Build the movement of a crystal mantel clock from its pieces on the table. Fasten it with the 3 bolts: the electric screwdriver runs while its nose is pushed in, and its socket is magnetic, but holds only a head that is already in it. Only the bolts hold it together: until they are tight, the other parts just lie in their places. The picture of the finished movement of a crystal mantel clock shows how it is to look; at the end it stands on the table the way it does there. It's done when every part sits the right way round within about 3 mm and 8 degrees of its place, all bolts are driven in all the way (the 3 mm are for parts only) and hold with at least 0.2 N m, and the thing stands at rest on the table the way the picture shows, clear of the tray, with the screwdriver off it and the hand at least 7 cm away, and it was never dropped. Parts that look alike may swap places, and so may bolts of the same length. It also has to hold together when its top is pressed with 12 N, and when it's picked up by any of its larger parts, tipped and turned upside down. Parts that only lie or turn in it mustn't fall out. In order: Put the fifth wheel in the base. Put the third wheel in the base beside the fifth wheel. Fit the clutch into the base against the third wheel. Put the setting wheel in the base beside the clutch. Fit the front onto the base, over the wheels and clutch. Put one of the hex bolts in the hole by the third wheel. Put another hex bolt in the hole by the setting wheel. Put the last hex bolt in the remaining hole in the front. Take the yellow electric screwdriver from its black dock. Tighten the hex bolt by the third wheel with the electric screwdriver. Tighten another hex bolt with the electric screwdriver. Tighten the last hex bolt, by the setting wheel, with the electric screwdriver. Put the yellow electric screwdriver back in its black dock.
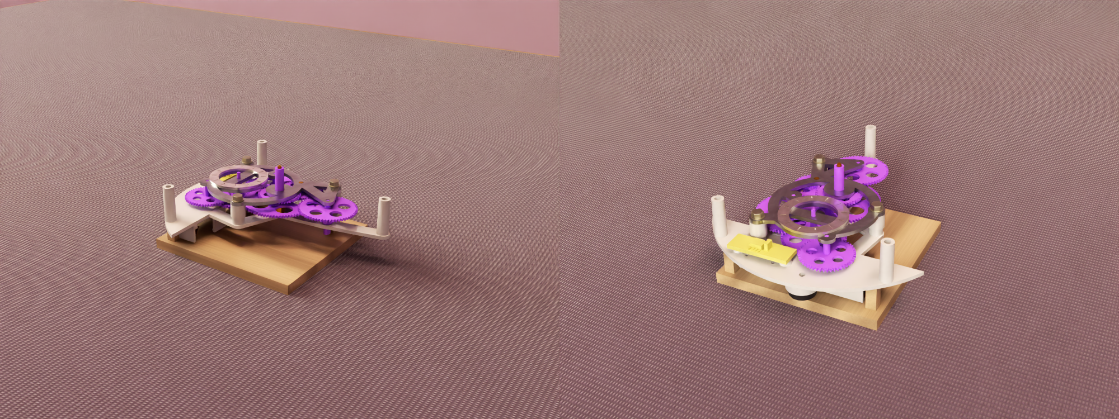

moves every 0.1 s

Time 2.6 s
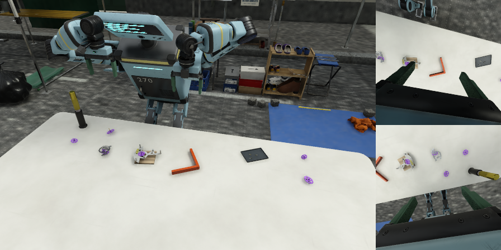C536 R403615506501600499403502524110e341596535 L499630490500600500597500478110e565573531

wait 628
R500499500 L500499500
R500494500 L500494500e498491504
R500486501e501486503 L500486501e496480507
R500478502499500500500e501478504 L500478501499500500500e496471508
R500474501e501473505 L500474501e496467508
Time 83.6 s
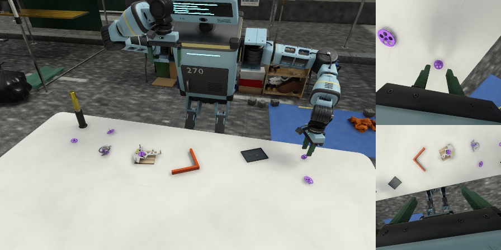C536 R477596488501600499403501523110e417577520 L643698461500600499498501600040e666609527

L500500500
hold
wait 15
L500501500
L500504500500499500500
L500509501
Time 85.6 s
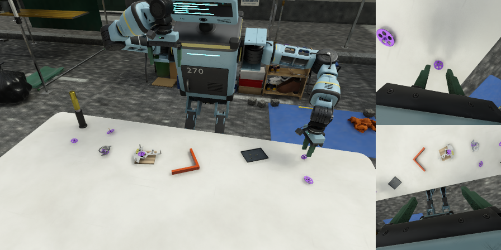C536 R477596488501600499403501523110e417577520 L643699461500600499497501600040e666609527

L499514501500499500500
L499516501
L500513500500499500500
L500509500
L500506500
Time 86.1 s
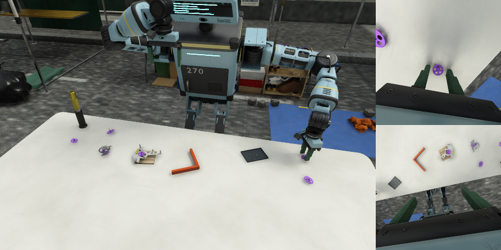C536 R477596488501600499403501523110e417577520 L642706461500600500496500600040e665611525

L500504500
hold
hold
L500500500500500500460
hold
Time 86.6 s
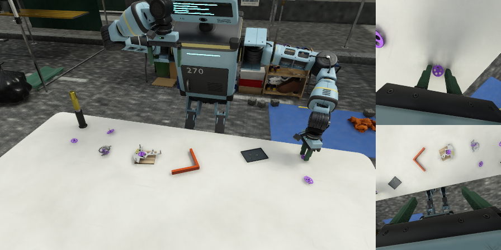C536 R477596488501600499403501523110e417577520 L642706461500600500496500600028e665611524

hold
hold
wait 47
R500502500500502499460e497498503 L500498500
R500506499500505496460 L500495500
R500513498499510491460e486508508 L499490500
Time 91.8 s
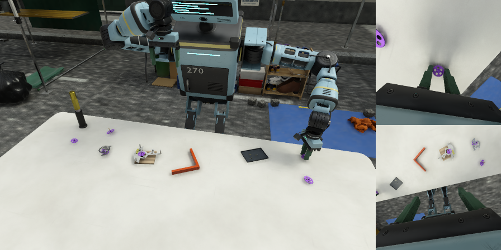C536 R477596488503600499403503526094e416577521 L642706461500600500496500600027e665611525

R501521497499516487460 L499484500
R501523497499520484460 L493479500502503501500
R501525497500521482460 L484478501504507504500
R501528496502522481471 L471483503506511507500
R501527496504522480500 L459487505508515510500
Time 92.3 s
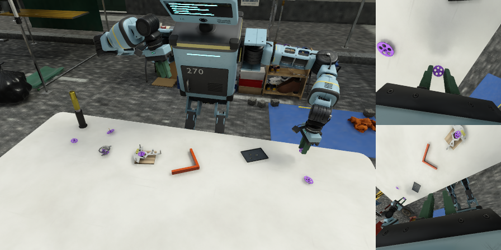C536 R478609486529596493422528556022e403590529 L637696462496600503503497600027e665610525

R501526496505521480500 L452490506509518512500
R500526496506520480500 L451491506509519513500
R500527496507519479500e481527527 L452492506509519514500e489504477
R500527497508518479500 L451491506508519516500
R500526497510518479500 L451490506506518517500
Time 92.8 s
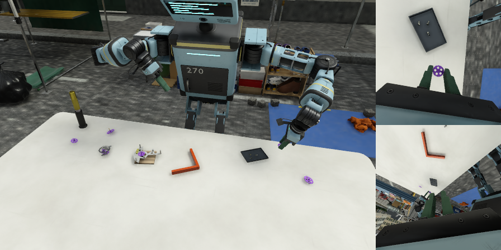C536 R478625484562577485468542585015e392606542 L608690465475593526543487589027e660613514

R501526496512517479500 L452490507506517517500
R501525496512515479500 L453489505505517518500
R500525496513514478500 L453489505505517518500e484507478
R498525496514513478500 L453489505504516519500
R497524497515511478500 L453488505503515520500
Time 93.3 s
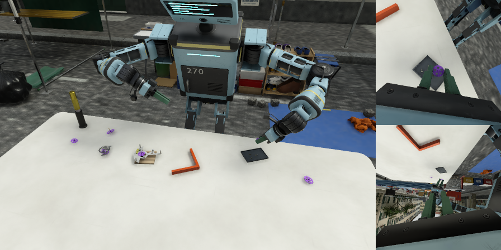C536 R478639482584551480509523597015e387621554 L582683469457578546572499569027e651618502

R498523497516510478500 L453488505502514521500
R499524497516509477500 L452489506502513521500
R499524497516507478500e505525509 L452489506502512521500
R499523497516506479500 L452487506501511522500
R499519497514504482500 L453487505500510523500e475515485
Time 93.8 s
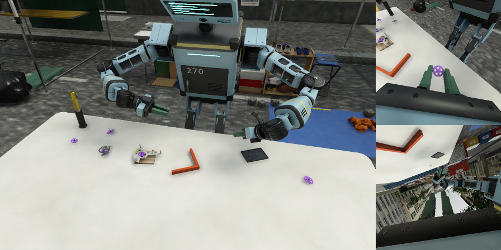C536 R477652480595519477526485595015e389635560 L556676472443555561582529550027e639626492

R499513498510502487500 L453488504500509523500
R499506499505502493500 L453488504500508524500
R500503500 L454489505500508524500
L453487504499506524500
R500500500 L453487503498505524500
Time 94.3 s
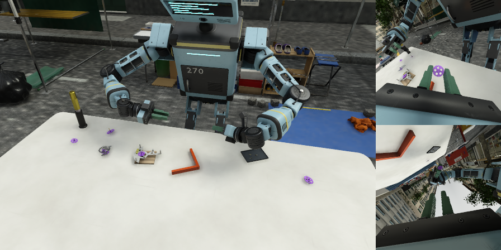C536 R476656479597509476526472592015e391640561 L533670474435530570570561538027e622638486

L454487504498504525500
L454487504499503525500e461531502
L455487504499501524500e457534507
L454488504498500525500e453532510
L454487503498499525500
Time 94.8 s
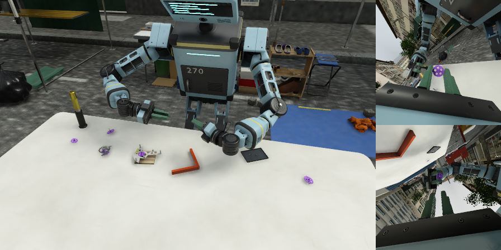C536 R476656479597509476526472593015e391640561 L505662477432498573531590532027e599654487

L455488503499498524500e449520511
L462488503499497521500
L471492504499497516500
L482494502499498510500
L491497500499499505500
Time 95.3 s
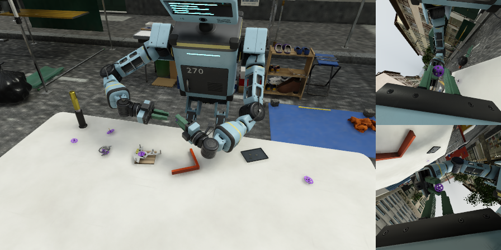C536 R476656479597509476526472593015e391640561 L487657478434475571497595531027e578660492

hold
hold
hold
hold
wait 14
R503500499500498500500
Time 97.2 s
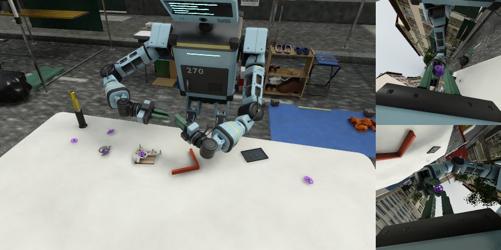C536 R476656479597509476526472593015e391640561 L486657478434475571496595530027e577660492

R507501499
R512502498501498501500
R516502497501498501500
R515501497500498501500
R513501497
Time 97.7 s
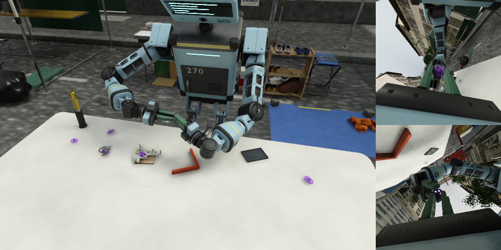C536 R483657478597511480522472593015e394641556 L486657478434475571496595530027e577660492

R509501498
R505501499
hold
R501500500
R500500500500500500485
R500500500
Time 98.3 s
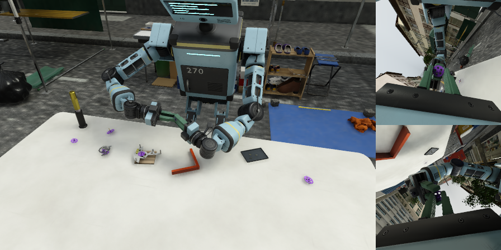C536 R485657477597511480522472593014e395642555 L486657478434475571496595530027e577660492

hold
hold
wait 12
L500500500500500500515
hold
hold
